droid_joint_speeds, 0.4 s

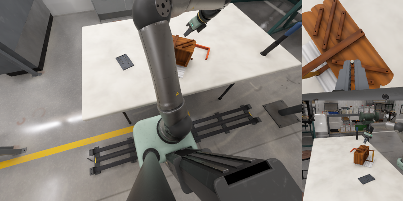R joints -19 40 -82 100 69 79 80, 525 -247 227, 44 16 -88, 39 -92 3, 6. Torso joints 395. Base. Camera -11 133 623, 39 -11 -91, -28 -96 0

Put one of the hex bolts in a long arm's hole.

[0.40, 0.01, 0.15, 0.11, 0.47, -0.13, -0.09, 1.00, -0.001, 0.000, 0.000, 0.000]
